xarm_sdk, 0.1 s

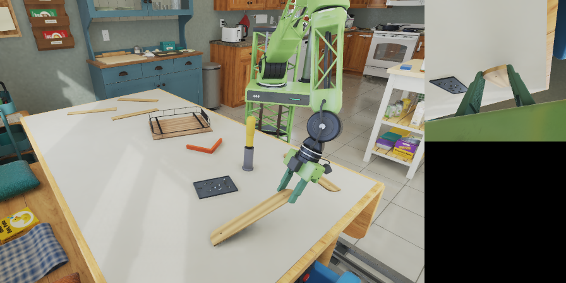R 903 128 79, 27 -33 -90, 78 63 0, 44. Base. Camera 1564 91 600, -85 -25 -47, -28 96 -1
arm.set_servo_cartesian([902.8, 128.4, 79.3, -179.9, 25.2, 129.0])
arm.set_gripper_position(362)
base.move(0.0, 0.0, 0.0)

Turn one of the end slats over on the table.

arm.set_servo_cartesian([899.3, 131.4, 60.0, -180.1, 17.0, 128.9])
arm.set_gripper_position(283)
base.move(0.0, 0.2, 0.0)
